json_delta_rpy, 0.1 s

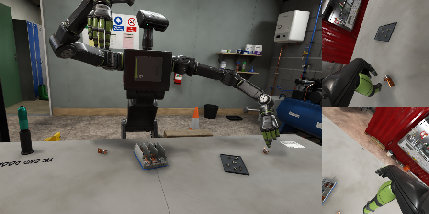R 515 -214 469, 0 0 -100, 100 0 0, 96, tips 15 -12 123, 21 106 124, 4 106 125, -13 107 122, -28 104 102. L 498 560 55, 24 24 -94, -73 69 0, 13, tips 15 -27 125, 15 -66 126, 7 -44 74, -10 -40 66, -21 -39 60. Base. Camera 1237 -176 441, -94 22 -25, 21 98 6

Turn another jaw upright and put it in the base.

{"left": {"position": {"x": -0.4, "y": -1.8, "z": -6.9}, "rotation": {"roll": 0.2, "pitch": 0.1, "yaw": -0.3}}}
